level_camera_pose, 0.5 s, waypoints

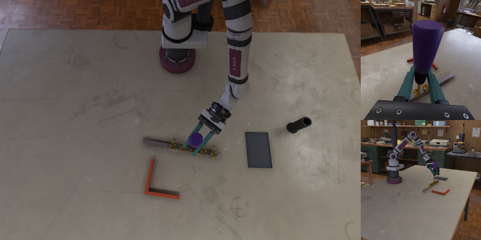R 42 632 100, -56 50 -66, -76 0 64, 29. Camera 781, 1 95 30, 100 -1 0
R511658275444550434424500564029

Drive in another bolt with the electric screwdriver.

R510659275444550434424500565000
